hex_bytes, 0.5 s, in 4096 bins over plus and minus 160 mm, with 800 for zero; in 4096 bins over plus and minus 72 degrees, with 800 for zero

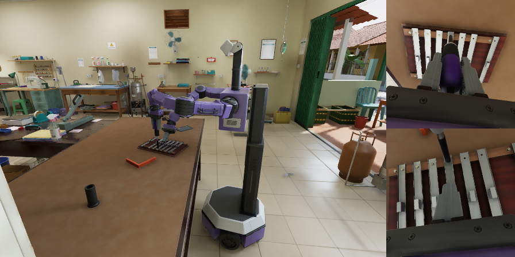R -211 524 1256, -31 70 -64, -90 0 44, 0. L -246 398 1185, 0 100 1, -85 -1 52, 31. Base. Camera 581, 0 33 95, 100 0 0

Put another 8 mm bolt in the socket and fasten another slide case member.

7CB7FC830800800800FFF7FC7F8843800800800FFF800800800
